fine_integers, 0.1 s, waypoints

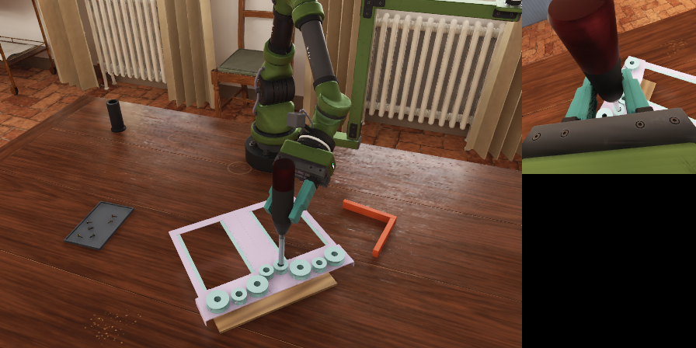R 465 178 976, 85 -16 -51, -18 -98 0, 38. Camera 1028 359 1478, -76 -30 -58, -35 93 -1
46479,17822,97634,26414,-2365,15073,3777

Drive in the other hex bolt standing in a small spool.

46434,17742,97331,26501,-2290,15066,0
